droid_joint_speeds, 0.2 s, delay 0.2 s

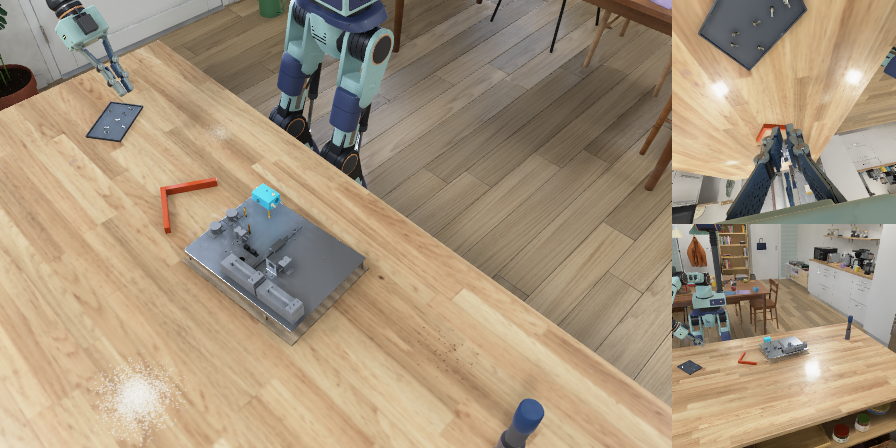R joints 24 71 6 51 31 81 -129, 629 -57 922, -7 67 -74, -99 -11 0, 10. Torso joints 430. Base. Camera 1067 1146 1765, -45 -48 -75, -72 69 0

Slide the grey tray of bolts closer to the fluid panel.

[-0.13, -0.11, -0.21, 0.13, -0.06, -0.20, 0.48, 0.71, 0.000, 0.000, 0.000, 0.00]
